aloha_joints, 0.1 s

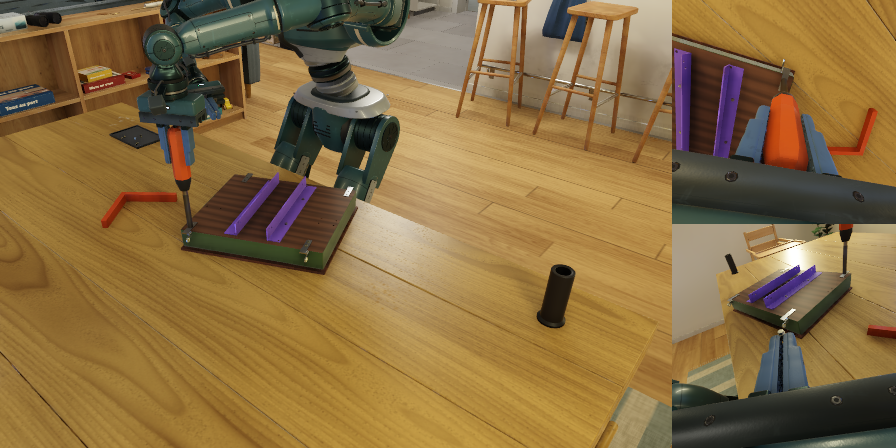R joints 18 73 -64 130 -12 11 -124, 313 -99 143, 33 91 -24, 94 -34 0, 2. L joints 103 18 -117 54 -66 79 -121, 609 173 208, 1 0 -100, 47 -88 0, 30. Torso joints 390. Base. Camera 1159 1033 661, -65 -55 -52, -65 76 0
[1.798, 0.317, -2.051, 0.947, -1.155, 1.377, -2.113, 0.28, 0.321, 1.278, -1.113, 2.269, -0.214, 0.197, -2.165, 0.02, 0.390, 0.000, 0.000, 0.000]

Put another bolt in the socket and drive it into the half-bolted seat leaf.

[1.795, 0.315, -2.050, 0.939, -1.155, 1.378, -2.119, 0.01, 0.344, 1.260, -1.139, 2.265, -0.231, 0.181, -2.150, 0.00, 0.390, 0.000, 0.000, 0.000]
